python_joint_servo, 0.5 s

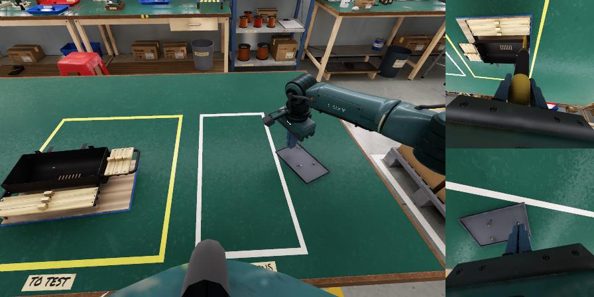R joints 76 30 -87 62 -108 81 -81, 599 -253 42, 9 -13 -99, 91 42 2, 2. L joints 71 92 -55 95 95 -81 -6, 438 523 272, 42 -8 -90, 18 98 0, 35. Torso joints 353. Base. Camera 111 -4 523, 70 -4 -71, -6 -100 0
right.servo_j([1.322, 0.524, -1.519, 1.080, -1.894, 1.407, -1.413])
right.gripper.move(0.002)
left.servo_j([1.241, 1.600, -0.959, 1.664, 1.652, -1.408, -0.103])
left.gripper.move(0.035)
torso.move(0.353)
base.move(0.000, 0.000, 0.000)

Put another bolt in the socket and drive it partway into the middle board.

right.servo_j([1.202, 0.735, -1.359, 1.358, -1.676, 1.281, -1.323])
right.gripper.move(0.000)
left.servo_j([1.249, 1.536, -0.901, 1.989, 1.578, -1.463, 0.280])
left.gripper.move(0.000)
